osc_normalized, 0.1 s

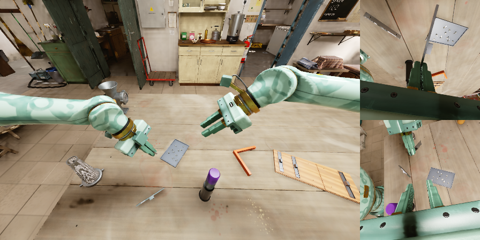R 431 -73 1054, -1 68 -73, 100 1 -1, 28. L 408 112 949, 1 -46 -89, 90 -39 21, 2. Base. Camera 166 2 1337, 73 2 -68, 2 -100 0

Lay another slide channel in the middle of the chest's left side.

[0.009, 0.062, -0.028, 0.017, -0.002, -0.004, 0.50, -0.013, -0.078, 0.069, -0.063, -0.130, -0.205, 1.00, 0.000, 0.000, 0.000]
